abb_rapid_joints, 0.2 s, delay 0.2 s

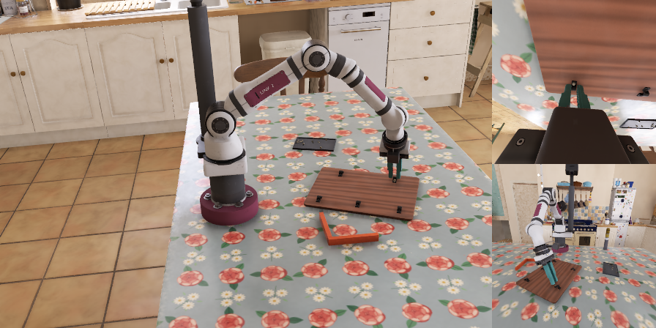R joints 3 52 85 22 46 72, 508 62 43, 17 36 -92, -92 40 -1, 11. Camera 45 -1306 819, 1 89 -46, 100 -4 -7
MoveAbsJ [2.9,52.3,84.5,22.5,46.5,72.0], vmax, fine, tool0;
g_MoveTo 11.1;

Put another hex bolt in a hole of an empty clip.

MoveAbsJ [1.1,51.7,85.0,25.0,47.2,62.2], vmax, fine, tool0;
